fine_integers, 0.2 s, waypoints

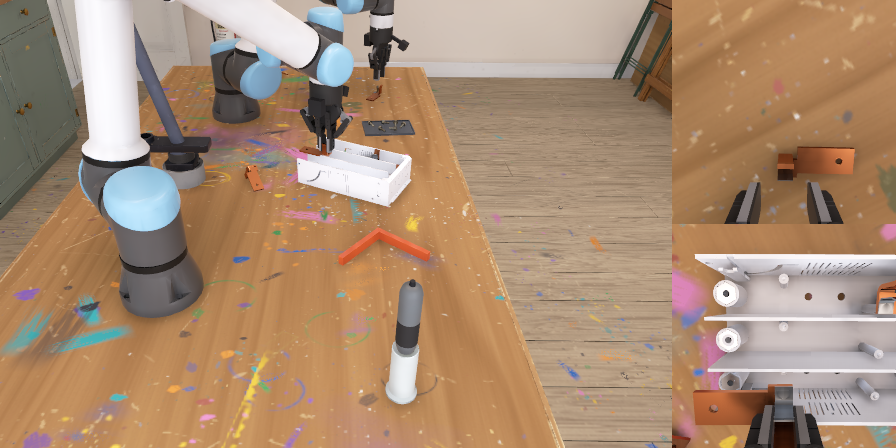R 357 -17 878, -1 -1 -100, 89 -45 0, 12. L 518 603 840, 0 0 -100, -48 -88 0, 32. Camera 396 -1185 1437, -1 83 -56, 100 1 0
35713,-1659,87803,26726,16471,-140,1229,51839,60324,83965,-30418,7730,-29,3247

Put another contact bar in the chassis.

35637,-1663,85044,26828,16307,-117,0,51767,60362,84050,-30417,7729,-29,3246
